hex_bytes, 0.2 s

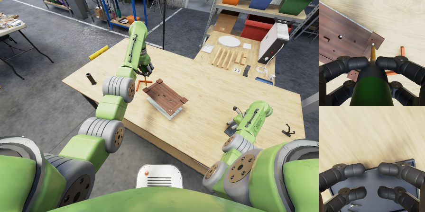R 529 758 326, -4 100 7, 89 0 45, 15, tips 18 -16 130, 18 15 131, -18 15 131, -18 -15 131. L -96 504 581, 2 100 0, -95 2 33, 8, tips 20 12 129, 18 -12 130, -18 -8 129, -18 11 129. Base. Camera 778, 0 84 54, 100 0 0

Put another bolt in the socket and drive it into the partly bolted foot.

800800800800800800E1D800800800800800800800800800800800800800800800800800800FFF800800800800800800800800800800800800800800800
